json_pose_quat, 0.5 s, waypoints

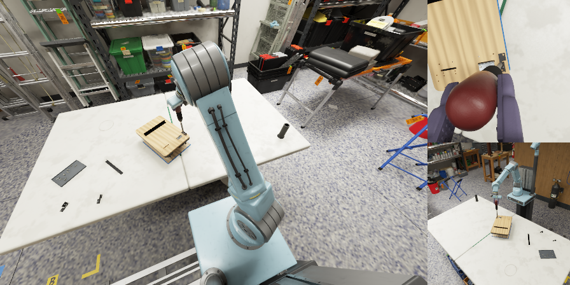R 651 117 311, 41 25 -88, 51 -86 0, 34. Base. Camera 11 159 772, 59 -21 -78, -34 -94 0
{"arm": {"position": [0.651, 0.117, 0.311], "rotation": [0.067, -0.934, -0.257, -0.237], "gripper": 0.034}, "base": [0.000, 0.000, 0.000]}

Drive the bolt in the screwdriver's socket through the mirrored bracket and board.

{"arm": {"position": [0.650, 0.115, 0.311], "rotation": [0.071, -0.934, -0.256, -0.240], "gripper": 0.025}}
